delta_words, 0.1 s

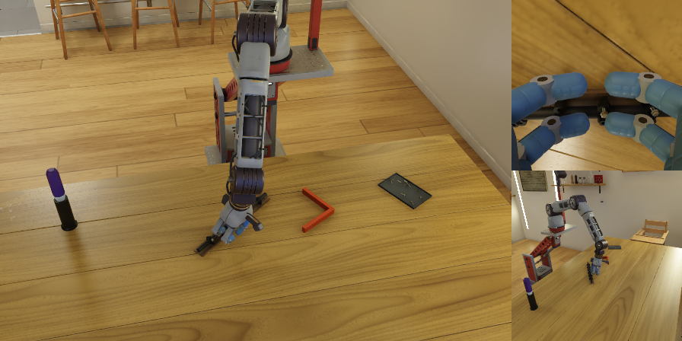R -68 1100 1020, -21 97 16, -63 -1 -78, 12, tips 18 -14 130, 18 14 130, -18 14 130, -18 -14 131. Base. Camera 1125, 0 64 76, 100 -1 0

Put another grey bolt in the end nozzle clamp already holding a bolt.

R right 30 up 9 away 8 tipnear 2 ccw 2 close 1t500500500i500500500m500500500r500500500 B500500500
